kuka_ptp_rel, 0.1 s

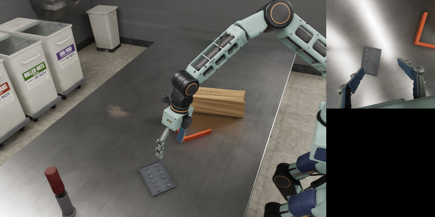R joints -5 48 42 85 -44 50 73, 563 323 119, 20 9 -98, -20 -97 -13, 112. Torso joints 306. Base. Camera 192 989 859, 41 -69 -59, -88 -46 -6

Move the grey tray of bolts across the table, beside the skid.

PTP_REL {A1 -2.87, A2 3.09, A3 -1.31, A4 -5.37, A5 1.05, A6 3.40, A7 2.23}
